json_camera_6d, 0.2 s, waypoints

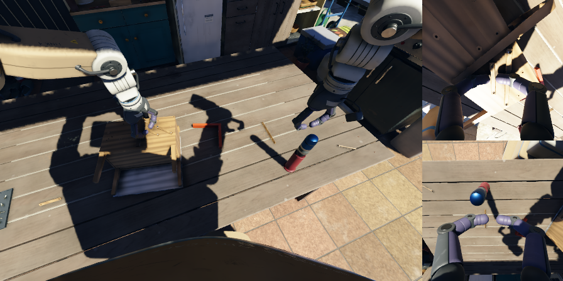R 280 -38 518, 0 57 82, -96 24 -17, 12, tips 0 -15 130, 0 14 130. L -225 -35 641, 3 52 85, 46 -77 45, 9, tips 0 13 130, 0 -12 130. Base. Head 0 55. Camera 655, 0 -57 -82
{"right": {"position": [0.280, -0.038, 0.518], "rotation": [0.292, 0.785, -0.546, -0.956, 0.237, -0.171], "gripper": 0.012, "thumb": [0.000, -0.015, 0.130], "index": [0.000, 0.014, 0.130]}, "left": {"position": [-0.225, -0.035, 0.641], "rotation": [-0.888, -0.377, 0.261, 0.458, -0.768, 0.448], "gripper": 0.009, "thumb": [0.000, 0.013, 0.130], "index": [0.000, -0.012, 0.130]}, "base": [0.000, 0.000, 0.000], "head": [0.000, 0.959]}

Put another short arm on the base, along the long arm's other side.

{"right": {"position": [0.280, -0.038, 0.518], "rotation": [0.292, 0.785, -0.545, -0.956, 0.237, -0.172], "gripper": 0.012, "thumb": [0.000, -0.015, 0.130], "index": [0.000, 0.013, 0.130]}, "left": {"position": [-0.225, -0.041, 0.632], "rotation": [-0.889, -0.377, 0.261, 0.458, -0.768, 0.448], "gripper": 0.009, "thumb": [0.000, 0.013, 0.130], "index": [0.000, -0.012, 0.130]}, "base": [0.000, 0.000, 0.000], "head": [0.000, 0.958]}
